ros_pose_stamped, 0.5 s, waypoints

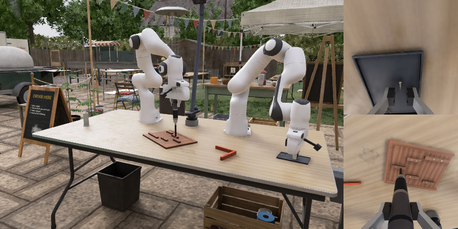R 432 69 237, 1 1 -100, -36 -93 -1, 30. L 408 739 23, 0 0 -100, 97 -22 0, 18. Camera 1811 738 511, -87 -44 -21, -45 89 0
right_pose: {position: {x: 0.4321, y: 0.0693, z: 0.2367}, orientation: {x: -0.983, y: 0.185, z: -0.004, w: 0.005}}
right_gripper: {position: 0.0296}
left_pose: {position: {x: 0.4077, y: 0.7389, z: 0.0229}, orientation: {x: -0.783, y: -0.623, z: 0.001, w: 0.001}}
left_gripper: {position: 0.0177}

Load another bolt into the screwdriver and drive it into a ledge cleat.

right_pose: {position: {x: 0.4318, y: 0.0691, z: 0.2338}, orientation: {x: -0.983, y: 0.185, z: -0.004, w: 0.005}}
right_gripper: {position: 0.0000}
left_pose: {position: {x: 0.4076, y: 0.7393, z: 0.0171}, orientation: {x: -0.782, y: -0.623, z: 0.000, w: 0.001}}
